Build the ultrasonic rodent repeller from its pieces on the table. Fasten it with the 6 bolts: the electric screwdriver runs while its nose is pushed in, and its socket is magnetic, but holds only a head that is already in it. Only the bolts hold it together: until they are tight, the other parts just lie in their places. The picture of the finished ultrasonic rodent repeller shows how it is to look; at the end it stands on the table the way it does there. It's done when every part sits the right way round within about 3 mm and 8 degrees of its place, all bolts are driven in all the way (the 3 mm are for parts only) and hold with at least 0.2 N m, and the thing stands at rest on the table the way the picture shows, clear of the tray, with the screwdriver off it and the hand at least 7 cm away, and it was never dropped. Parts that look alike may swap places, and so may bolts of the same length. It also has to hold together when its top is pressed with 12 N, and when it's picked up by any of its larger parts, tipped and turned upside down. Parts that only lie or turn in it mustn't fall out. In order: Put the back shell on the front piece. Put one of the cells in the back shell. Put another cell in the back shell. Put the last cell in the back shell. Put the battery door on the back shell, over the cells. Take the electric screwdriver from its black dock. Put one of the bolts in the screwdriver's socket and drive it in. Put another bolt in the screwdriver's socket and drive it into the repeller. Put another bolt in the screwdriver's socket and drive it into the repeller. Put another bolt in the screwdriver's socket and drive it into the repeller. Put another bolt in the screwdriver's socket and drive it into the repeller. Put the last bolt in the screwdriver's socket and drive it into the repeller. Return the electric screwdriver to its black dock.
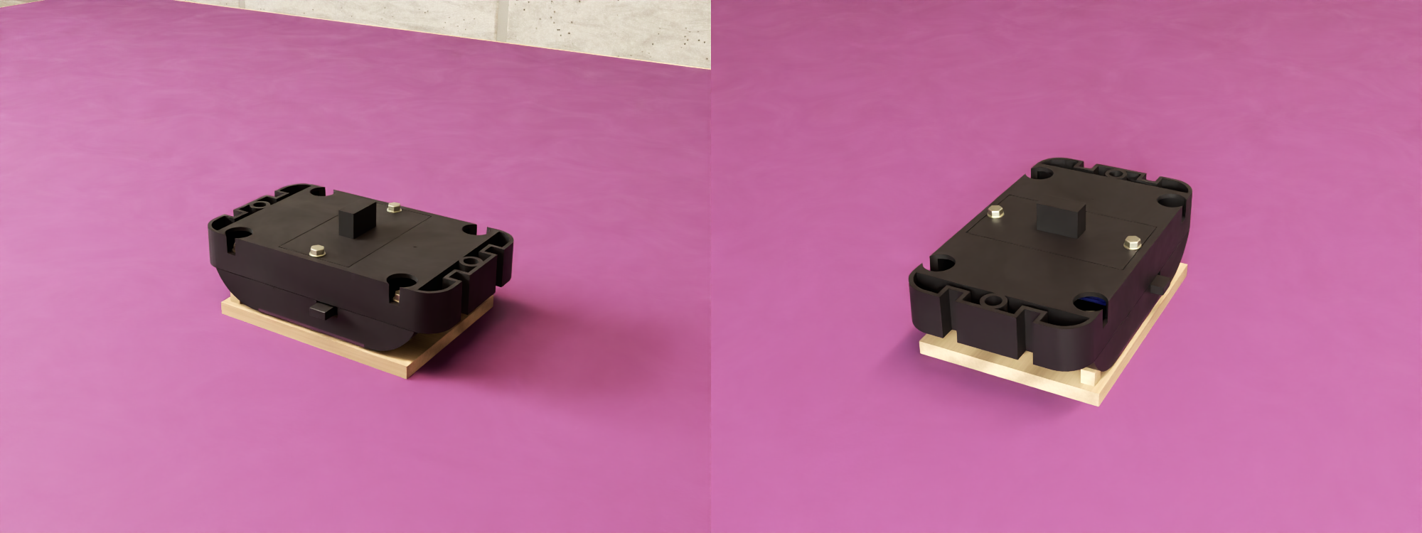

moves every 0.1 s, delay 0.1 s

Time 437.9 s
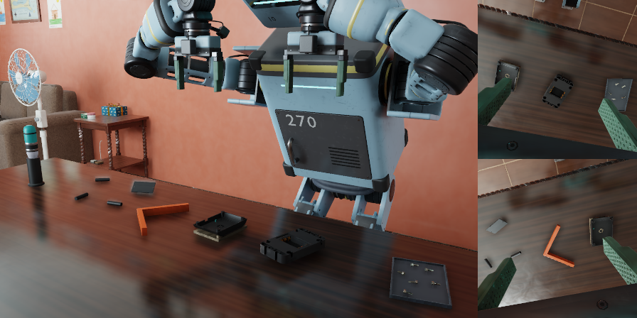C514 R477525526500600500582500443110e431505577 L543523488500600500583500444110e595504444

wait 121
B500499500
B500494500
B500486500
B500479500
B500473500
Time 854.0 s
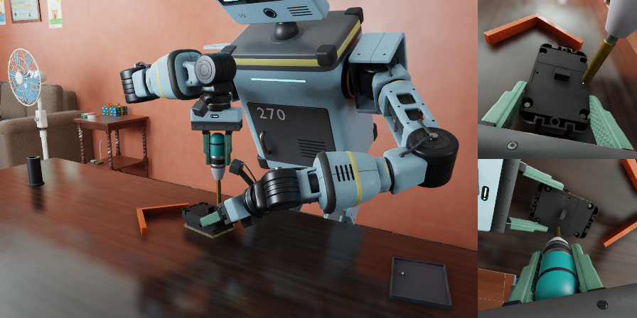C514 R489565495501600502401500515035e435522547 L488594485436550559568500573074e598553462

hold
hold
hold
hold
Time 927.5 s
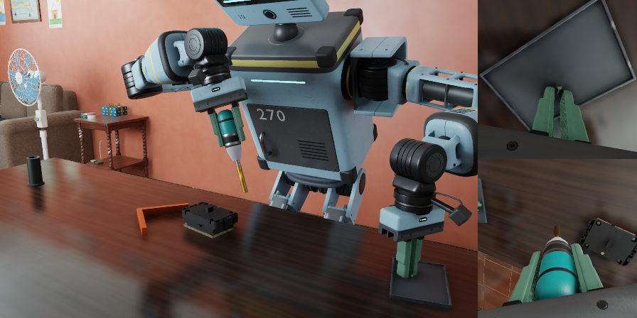C514 R498549476525594478405528512035e437518545 L580601431500600499409500458009e643527471

hold
L500501500
hold
L499501500500501500500
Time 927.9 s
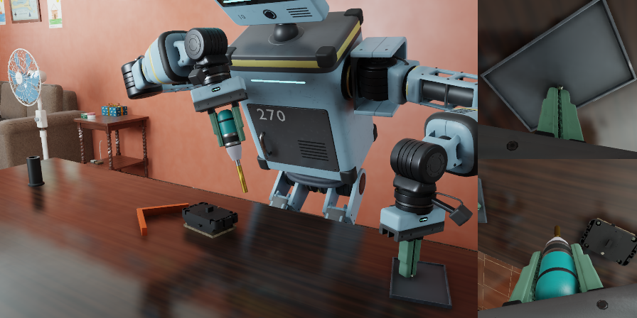C514 R498549476525594478405528512035e437518545 L580601431500600499409500458002e643527471

L499495501502506502500
L498486501503513504500
L496477502504521507500
L492471505506529509500
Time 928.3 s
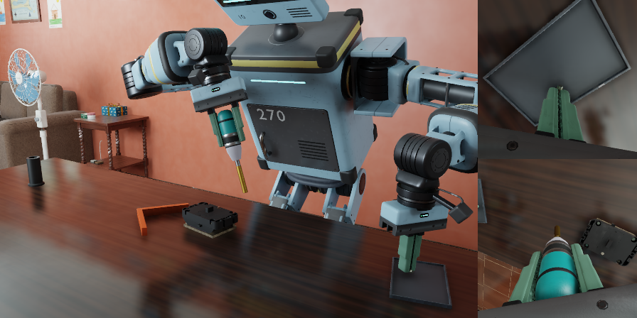C514 R498549476525594478405528512035e437518545 L579597432496600503404497471002e644526471

L486473509506532511500
L480479511505532513500
L478487511503531514500
L477492510502531514500
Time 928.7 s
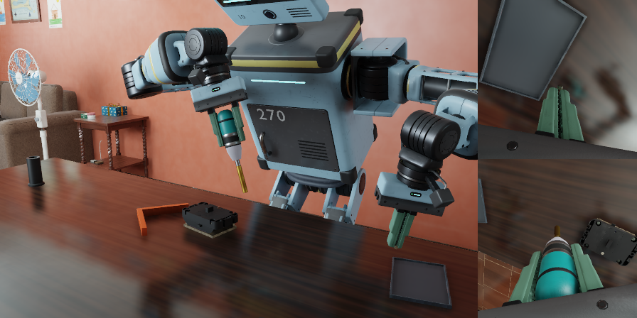C514 R498549476525594478405528512035e437518545 L573587436483597515403481516002e644525471

L474495511501530515500
L470497513500530516500e489502493
L467497515499530518500
L466497515498529519500
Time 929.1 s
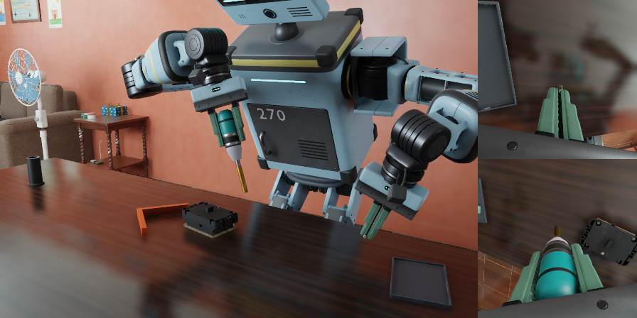C514 R498548476525594478405528512035e437518545 L561585441471592527426461555002e641526469

L466498516498529519500
L466497516496528520500
L466498516495527521500
L466497516495526522500
